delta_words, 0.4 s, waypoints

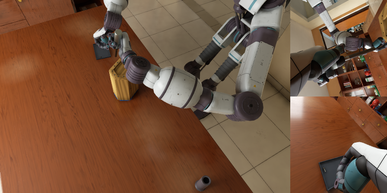R -252 954 1000, 11 99 -5, -84 12 53, 0, tips 24 50 133, 28 66 135, 9 54 83. L -184 640 726, -92 10 38, -35 21 -91, 0, tips 85 -117 98, 32 -42 86, 7 -41 72. Base. Camera 1008, 0 83 55, 100 -1 0

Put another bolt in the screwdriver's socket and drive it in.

R right 2 up 28 near 2 tipnear 6 cw 11 tipright 14t501503498i501497498m500501499 L left 39 up 26 away 85 tipnear 10 cw 4 tipright 5t498499501i500499494m500496498 B500500500
